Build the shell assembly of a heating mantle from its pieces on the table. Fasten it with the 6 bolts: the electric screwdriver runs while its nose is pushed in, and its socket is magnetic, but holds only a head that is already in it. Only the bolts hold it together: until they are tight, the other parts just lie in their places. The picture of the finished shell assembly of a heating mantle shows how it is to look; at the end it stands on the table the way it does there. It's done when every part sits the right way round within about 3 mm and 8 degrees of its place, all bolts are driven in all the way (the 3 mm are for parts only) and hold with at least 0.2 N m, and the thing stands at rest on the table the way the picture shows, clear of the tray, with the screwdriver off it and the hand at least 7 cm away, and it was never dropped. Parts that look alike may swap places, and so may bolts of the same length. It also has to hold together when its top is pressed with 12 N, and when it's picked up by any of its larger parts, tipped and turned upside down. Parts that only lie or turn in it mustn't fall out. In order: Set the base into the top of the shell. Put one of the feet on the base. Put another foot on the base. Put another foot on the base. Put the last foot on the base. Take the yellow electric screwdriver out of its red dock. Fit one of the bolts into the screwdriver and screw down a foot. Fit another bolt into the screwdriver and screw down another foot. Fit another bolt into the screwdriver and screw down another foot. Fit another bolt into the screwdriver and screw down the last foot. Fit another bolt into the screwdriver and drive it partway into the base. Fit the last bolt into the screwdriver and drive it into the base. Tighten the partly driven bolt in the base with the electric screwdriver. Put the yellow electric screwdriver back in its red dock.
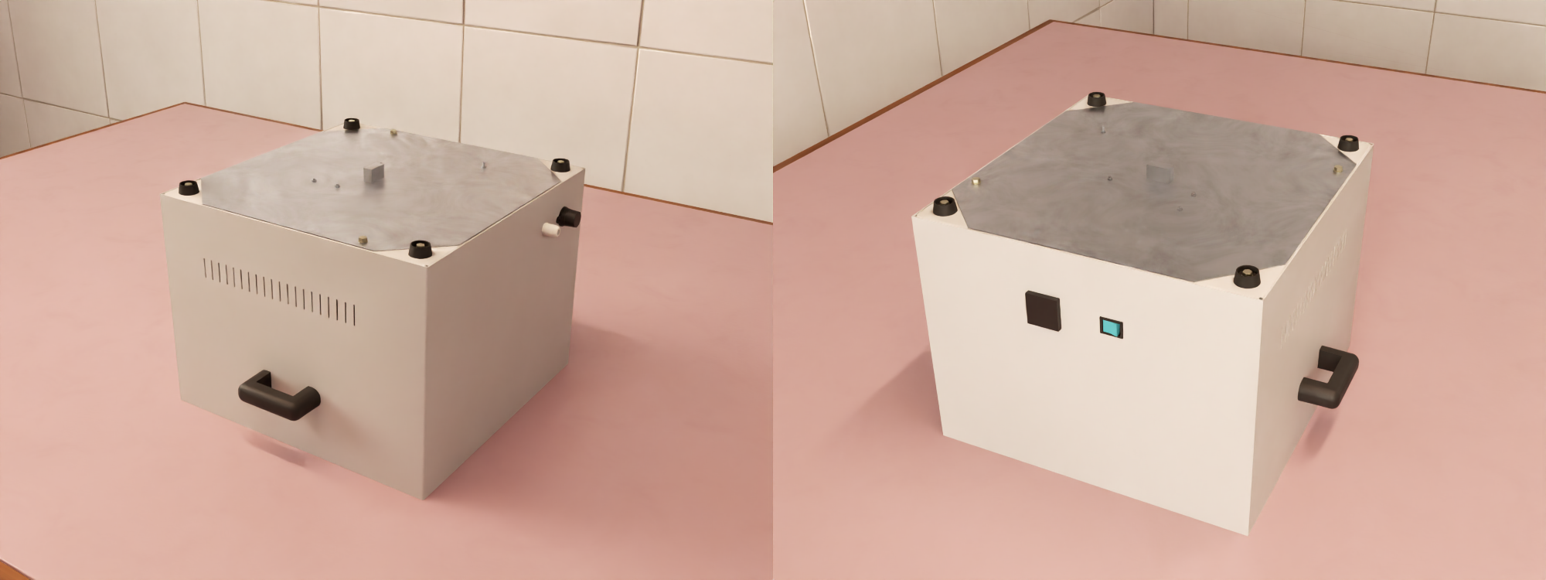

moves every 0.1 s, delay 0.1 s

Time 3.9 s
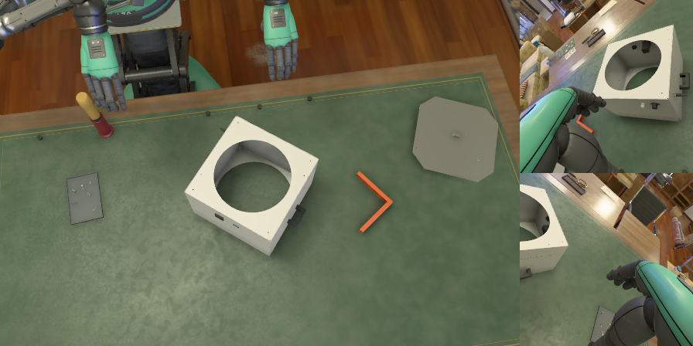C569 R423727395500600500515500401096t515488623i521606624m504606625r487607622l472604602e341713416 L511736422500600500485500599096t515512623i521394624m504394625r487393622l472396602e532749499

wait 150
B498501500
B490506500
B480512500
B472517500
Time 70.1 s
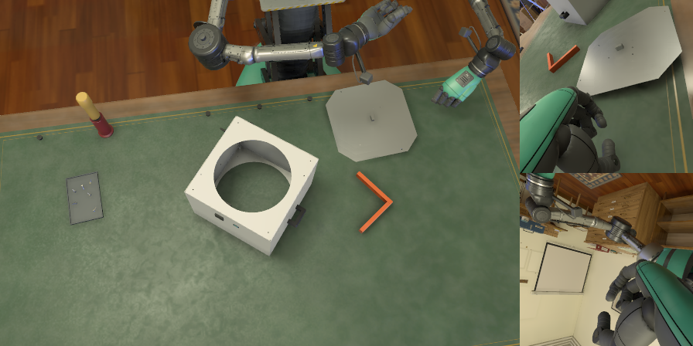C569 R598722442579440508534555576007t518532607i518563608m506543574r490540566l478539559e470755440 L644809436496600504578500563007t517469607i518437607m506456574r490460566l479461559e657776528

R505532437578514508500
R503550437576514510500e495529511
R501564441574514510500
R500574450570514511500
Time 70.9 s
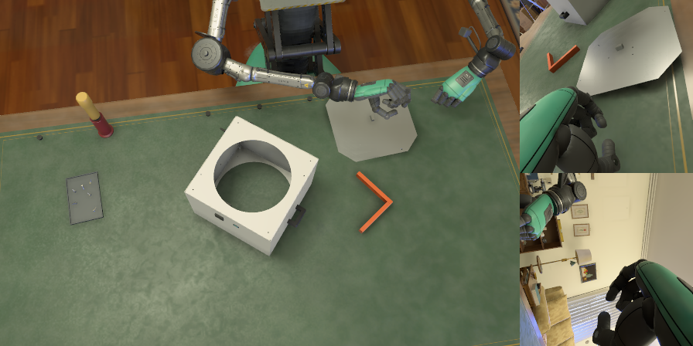C569 R599779400564552443573436525007t518532607i518563608m506543574r490540566l478539559e470772446 L644809436496600504578500563007t517469607i518437607m506456574r490460566l479461559e657776528

R494562496533506523500e515504499
R493551504527502523500e516499497
R493539510523498523500e517494494
R493529514519494521500
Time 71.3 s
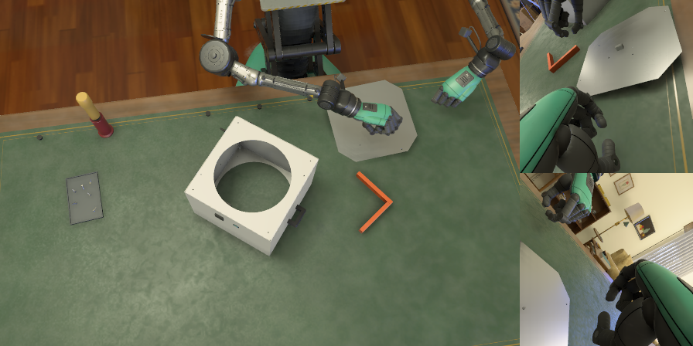C569 R595801401541585466590456500007t518532607i518563608m506543574r490540566l478539559e475773446 L644809436496600504578500563007t517469607i518437607m506456574r490460566l479461559e657775528

R494520516516491518500
R494512516514489515500
R495506517512488512500
R495501516510489509500
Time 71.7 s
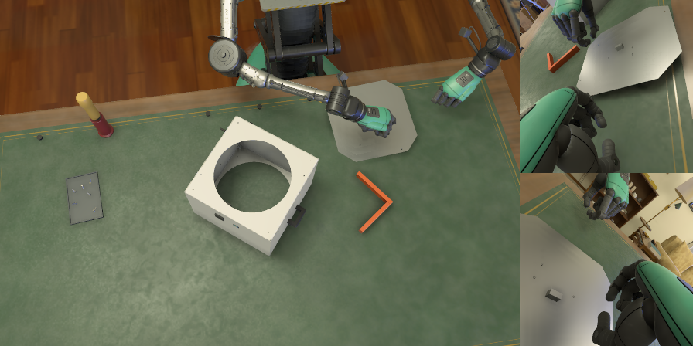C569 R592810410519598493598481508007t518532607i518563608m506543574r490540566l478539559e483769443 L644809436496600504578500563007t517469607i518437607m506456574r490460566l479461559e657776528

R496499514508490507500
R497498512507491506500
R497497510506493504500
R498497507504496502500
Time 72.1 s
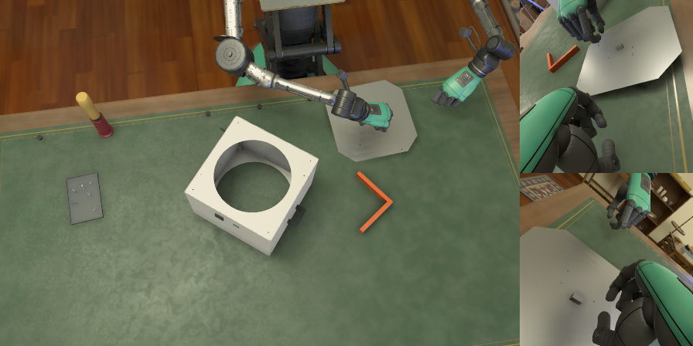C569 R590809415511599504598488518007t518532607i518563608m506543574r490540566l478539559e486767442 L644809436496600504578500563007t517469607i518437607m506456574r490460566l479461559e657776528

R499499503502498501500
hold
hold
hold
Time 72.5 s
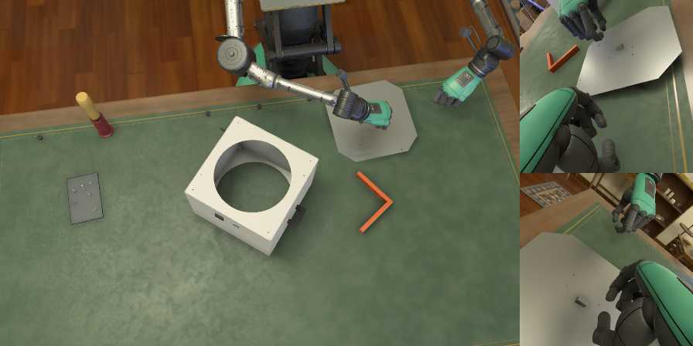C569 R589809416510599507597489520007t518532607i518563608m506543574r490540566l478539559e487767442 L644809436496600504578500563007t517469607i518437607m506456574r490460566l479461559e657776528

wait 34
R500500502
R500502504
R502506508
R504511512
R505514514e500504502
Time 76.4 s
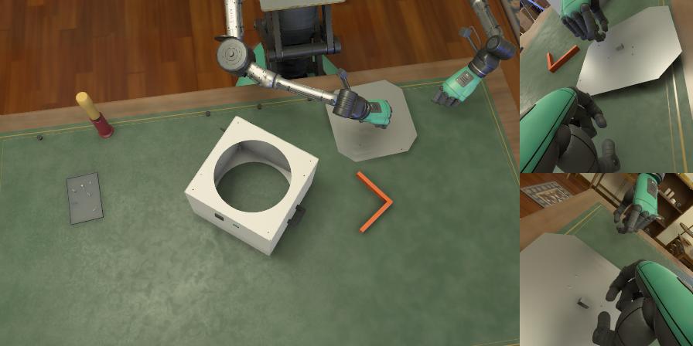C569 R590811419510599507597489520007t518532607i518563608m506543574r490540566l478539559e487768443 L644809436496600504578500563007t517469607i518437607m506456574r490460566l479461559e657776528

R505515513
R504515509
R502515506
R500511503
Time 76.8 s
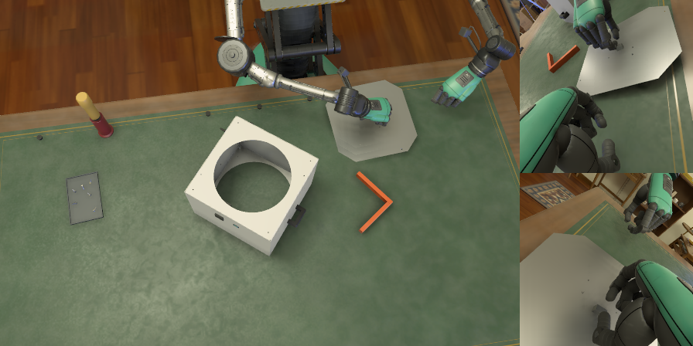C569 R592816423510599507597489520007t518532607i518563608m506543574r490540566l478539559e487770443 L644809437496600504578500563007t517469607i518437607m506456574r490460566l479461559e657775528

R500507501
R500504500
hold
hold
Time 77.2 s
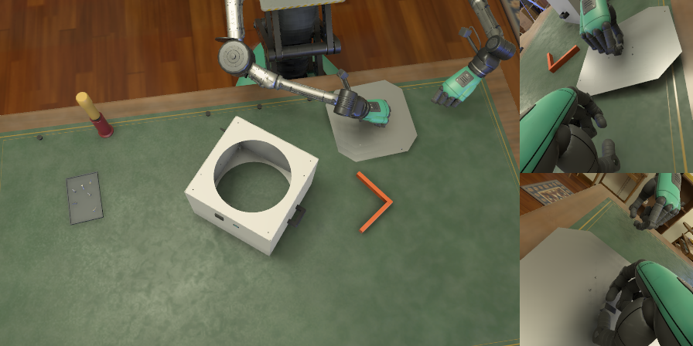C569 R592820424510599507597489520007t518532607i518563608m506543574r490540566l478539559e487772444 L644809436496600504578500563007t517469607i518437607m506456574r490460566l479461559e657776528

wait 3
R500501500
R500503500
R500504500
R500500500
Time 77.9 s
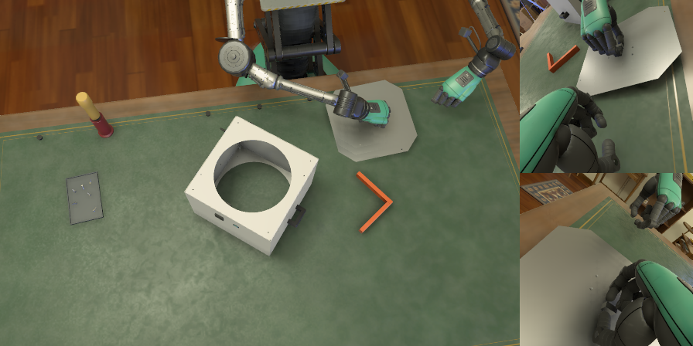C569 R592821424510599507597489520006t518532606i518563608m506543574r490540566l478539559e488772444 L644809437496600504578500563007t517469607i518437607m506456574r490460566l479461559e657775528

hold
hold
Rt500499500
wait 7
Rt500501500
R500500499t500503499i500497499m500500499r500500499l500500499
Rt500504499m500500497r500500497l501500497
Ri501496499
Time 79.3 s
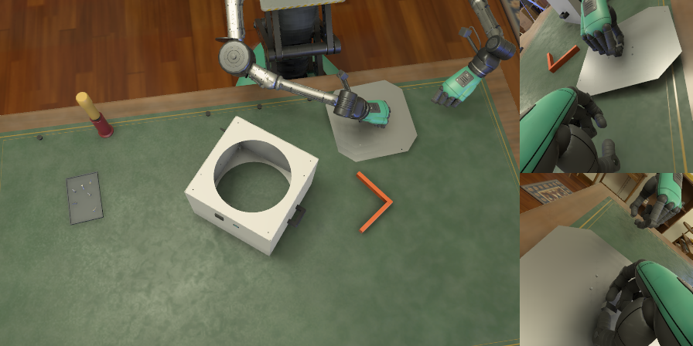C569 R592821423510599507597489520005t518533606i518561607m506543574r490540565l478539559e488772444 L644809437496600504578500563007t517469607i518437607m506456574r490460566l479461559e657776528

Rt500503499m500500497r500500497
Rm500500497r500500497l500500498
Rt500502500i500498500m500500497l500500498
Rm500500497r500500497l500500498
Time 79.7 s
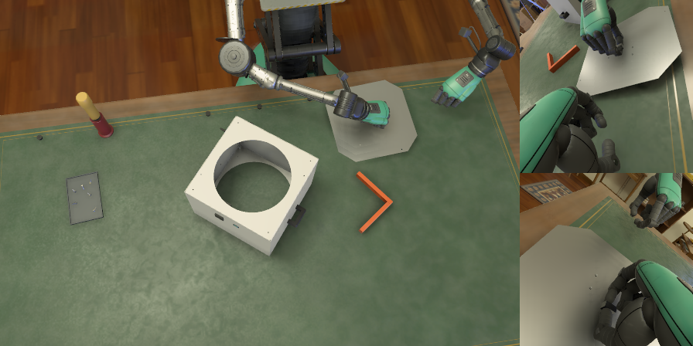C569 R592821423510599507597489520000t518536605i519559607m507543570r490540562l479539556e488772444 L644809436496600504578500563007t517469607i518437607m506456574r490460566l479461559e657776528

Rt500502500i500498500m500500497l500501498
R500500500i500498499m500500497r500501498
Rt500503499i500498499m500501498l500501498
R501501500m500501498r500501499
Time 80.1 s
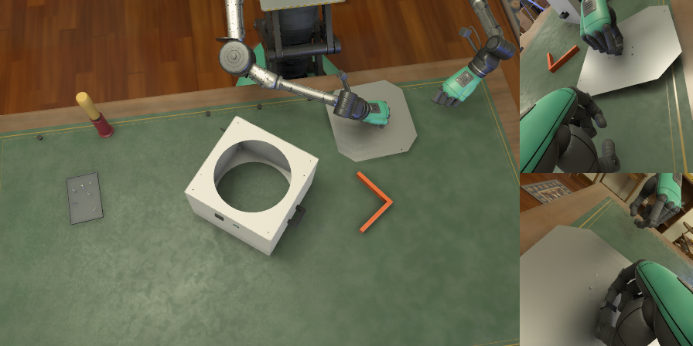C569 R592821423510599507597489520000t518537605i519557607m507543566r490540559l478540553e488772444 L644809437496600504578500563007t517469607i518437607m506456574r490460566l479461559e657776528

Rr500501499l500501499
R500501500
Rr499501499
hold
